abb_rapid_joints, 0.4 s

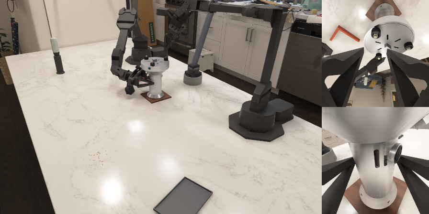R joints 46 44 86 89 80 -128, 266 33 84, -63 77 -13, 78 63 -2, 66. L joints 76 -1 92 -13 63 -152, 207 51 243, 30 -37 -88, 78 63 0, 38. Camera 831 974 565, -47 -73 -49, -84 54 0
T_ROB_R: MoveAbsJ [46.1,43.8,86.1,88.5,79.9,-128.3], vmax, fine, tool0;
T_ROB_R: g_MoveTo 66.0;
T_ROB_L: MoveAbsJ [76.1,-1.0,92.4,-13.3,63.0,-151.9], vmax, fine, tool0;
T_ROB_L: g_MoveTo 38.0;

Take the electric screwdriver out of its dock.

T_ROB_R: MoveAbsJ [40.7,41.6,87.1,85.4,84.3,-128.0], vmax, fine, tool0;
T_ROB_R: g_MoveTo 65.7;
T_ROB_L: MoveAbsJ [70.4,-6.3,90.7,-5.6,64.0,-151.9], vmax, fine, tool0;
T_ROB_L: g_MoveTo 47.5;
